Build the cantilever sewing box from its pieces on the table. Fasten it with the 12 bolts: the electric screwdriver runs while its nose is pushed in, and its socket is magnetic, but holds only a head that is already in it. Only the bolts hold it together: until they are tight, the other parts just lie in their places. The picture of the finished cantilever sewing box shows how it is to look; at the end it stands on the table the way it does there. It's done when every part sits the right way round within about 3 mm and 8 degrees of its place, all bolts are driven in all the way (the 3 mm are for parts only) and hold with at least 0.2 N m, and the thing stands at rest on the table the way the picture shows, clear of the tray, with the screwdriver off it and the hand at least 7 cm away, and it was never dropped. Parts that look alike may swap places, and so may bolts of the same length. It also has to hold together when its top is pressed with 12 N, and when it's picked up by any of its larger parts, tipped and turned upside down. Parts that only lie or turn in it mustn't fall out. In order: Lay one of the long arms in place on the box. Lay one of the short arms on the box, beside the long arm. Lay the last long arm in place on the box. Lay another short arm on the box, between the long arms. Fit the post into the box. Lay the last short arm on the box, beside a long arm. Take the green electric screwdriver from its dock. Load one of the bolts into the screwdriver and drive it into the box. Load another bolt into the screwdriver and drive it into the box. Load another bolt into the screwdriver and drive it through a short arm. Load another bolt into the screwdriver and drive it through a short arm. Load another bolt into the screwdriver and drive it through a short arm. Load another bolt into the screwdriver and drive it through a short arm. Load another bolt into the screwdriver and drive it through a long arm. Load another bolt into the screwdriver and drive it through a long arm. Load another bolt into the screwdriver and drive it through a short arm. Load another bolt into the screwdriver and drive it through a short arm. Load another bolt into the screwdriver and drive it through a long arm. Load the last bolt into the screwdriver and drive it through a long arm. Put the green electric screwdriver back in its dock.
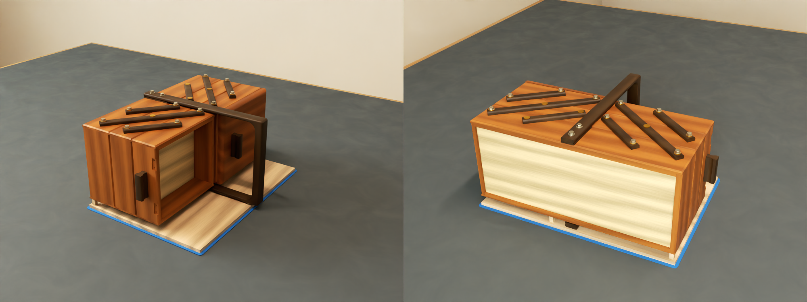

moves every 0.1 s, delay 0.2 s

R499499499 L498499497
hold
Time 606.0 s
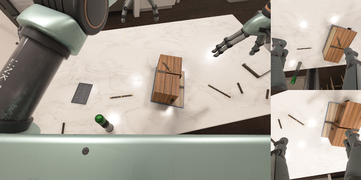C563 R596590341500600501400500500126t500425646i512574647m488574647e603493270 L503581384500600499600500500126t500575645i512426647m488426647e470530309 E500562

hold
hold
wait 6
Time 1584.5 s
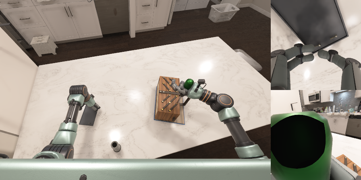C556 R546624347417504556556500583000t500506636i512469559m488469561e602619234 L423693343508599511424499566007t500512630i512489630m488489631e425629258 E500556

Ri497542461m503542459
R502505499i497542461m503542459
Ri497542461m503542459
Ri497542461m503542459
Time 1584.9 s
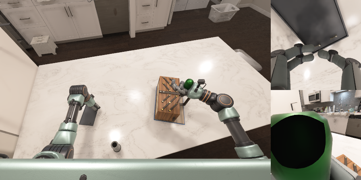C556 R546624347417504556556500583000t500506636i512469559m488469561e602619234 L423693343508599511424499566007t500512630i512489630m488489631e425629258 E500556

Ri497542461m503542459
R501505499i497542461m503542459
Ri497542461m503542459
Ri497542461m503542459
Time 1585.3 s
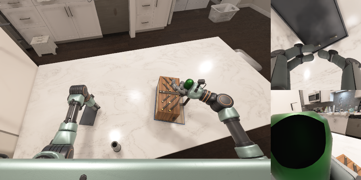C556 R546624347417504556556500583000t500506636i512469559m488469561e602619234 L423693343508599511424499566007t500512630i512489630m488489631e425629258 E500556

Ri497542461m503542459
Ri497542461m503542459
R502505499i497542461m503542459
Ri497542461m503542459
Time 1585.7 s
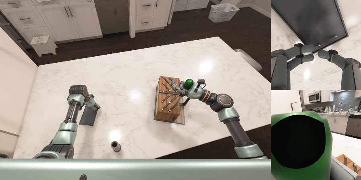C556 R546624347417504556556500583000t500506636i512469559m488469561e602619234 L423693343508599511424499566007t500512630i512489630m488489631e425629258 E500556

R501505499i497542461m503542459
Ri497542461m503542459
Ri497542461m503542459
Ri497542461m503542459
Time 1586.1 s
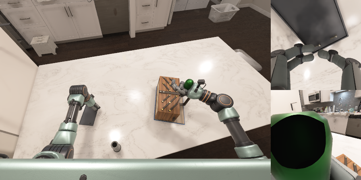C556 R546625347417504556556501583000t500506636i512469559m488469561e601619234 L423693343508599511424499566007t500512630i512489630m488489631e425629258 E500556

Ri497542461m503542459
R501505499i497542461m503542459
Ri497542461m503542459
Ri497542461m503542459
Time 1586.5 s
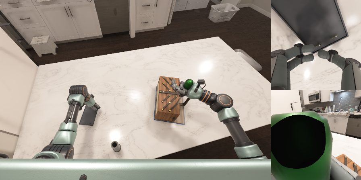C556 R546625347417504556556501583000t500506636i512469559m488469561e601619234 L423693343508599511424499566007t500512630i512489630m488489631e425629258 E500556

Ri497542462m503542459
Ri497542462m503542459
Ri497542462m503542459
Ri497542462m503542459
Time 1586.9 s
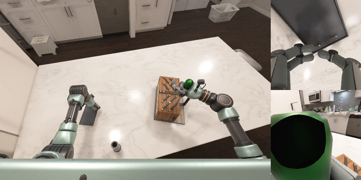C556 R546625347417504556556501583000t500506636i512469559m488469561e601619235 L423693343508599511424499566007t500512630i512489630m488489631e425629258 E500556

Ri497542462m503542459
Ri497542462m503542459
Ri497542462m503542459
Ri497542462m503542459
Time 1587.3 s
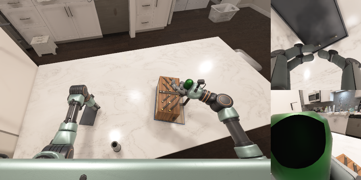C556 R546625347417505556556501583000t500506636i512469559m488469561e601619234 L423693343508599511424499566007t500512630i512489630m488489631e425629258 E500556

Ri497542462m503542459
Ri497542462m503542459
Ri497542462m503542459
Ri497542462m503542459
Ri497542462m503542459
Ri497542462m503542459
Ri497542462m503542459
Ri497542462m503542459
Ri497542462m503542459
Ri497542462m503542459
Ri497542462m503542459
Ri497542462m503542459
Ri497542462m503542459
Ri497542462m503542459
Ri497542462m503542459
Ri497542462m503542459
Ri497542462m503542459
Ri497542462m503542459 L500501499500501500500
Ri497542462m503542459 L500502499500502500500
Ri497542462m503542459 L500503500500502500500
Ri497542462m503542459 L500503500
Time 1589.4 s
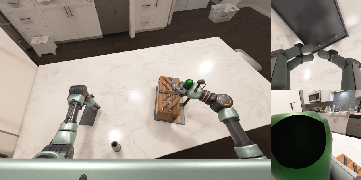C556 R546625347417505556556501583000t500506636i512469559m488469561e601619234 L423693343508599511425499566007t500512630i512489630m488489631e425629258 E500556

Ri497542462m503542459 L500504499500501500500
Ri497542462m503542459 L501505499
Ri497542462m503542459 L501505500
Ri497542462m503542459 L501504500
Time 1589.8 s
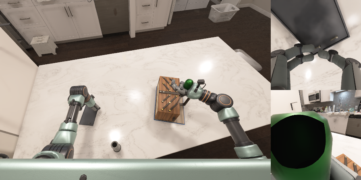C556 R546625347417505556556501583000t500506636i512469559m488469561e601619234 L423695343508599511426499568007t500512630i512489630m488489631e425629259 E500556

Ri497542462m503542459
Ri497542462m503542459 L500499499
Ri497542462m503542459
Ri497542462m503542459 L500499500
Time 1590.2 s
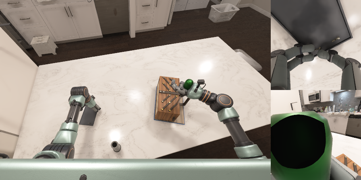C556 R546625347417504556556500583000t500506636i512469559m488469561e601620234 L423697343508599511427499568006t500512629i512489630m488489631e425629259 E500556

Ri497542462m503542459
Ri497542462m503542459
Ri497542462m503542459
Ri497542462m503542459 Lt500501501
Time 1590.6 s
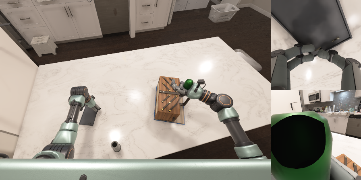C556 R546625347417505556556501583000t500506636i512469559m488469561e601620234 L423697343508599511427499568006t500512629i512489630m488489631e425629259 E500556

Ri497542462m503542459
Ri497542462m503542459
Ri497542462m503542459
Ri497542462m503542459
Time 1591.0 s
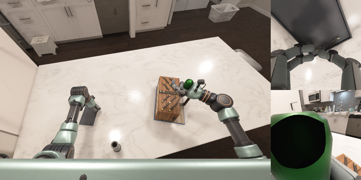C556 R546625347417504556556501583000t500506636i512469559m488469561e601619234 L423697343508599511427499568006t500512630i512489630m488489631e425629259 E500556

Ri497542462m503542459
Ri497542462m503542459
Ri497542462m503542459
Ri497542462m503542459
Ri497542462m503542459 L500500498
Ri497542462m503542459 L499500496
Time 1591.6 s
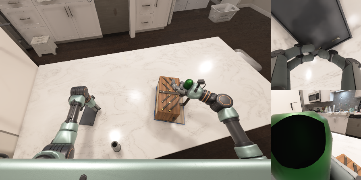C556 R546625347417504556556501583000t500506636i512469559m488469561e601619234 L423697343508599511427499568007t500513630i512489630m488489631e425629259 E500556

Ri497542462m503542459 L499500495
Ri497542462m503542459 L500501495
Ri497542462m503542459 L500501496
R502505499i497542462m503542459 L500501496
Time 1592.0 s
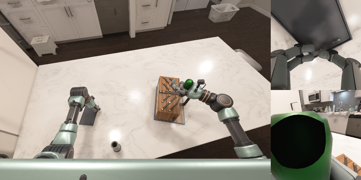C556 R546625347417505556556501583000t500506636i512469559m488469561e601620234 L423697342508599511427499568007t500513630i512489630m488489631e425629258 E500556

Ri497542462m503542459
Ri497542462m503542459 L500499500
Ri497542462m503542459 L499497500
Ri497542462m503542459 L499495500
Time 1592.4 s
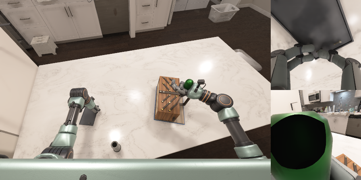C556 R546625347417504556556501583000t500506636i512469559m488469561e601619235 L423697341508599511427499568006t500512629i512489630m488489631e425629257 E500556

Ri497542462m503542459 L500494500
Ri497542462m503542459 L501494500t500500499
Ri497542462m503542459 L500495500
Ri497542462m503542459 L499496500
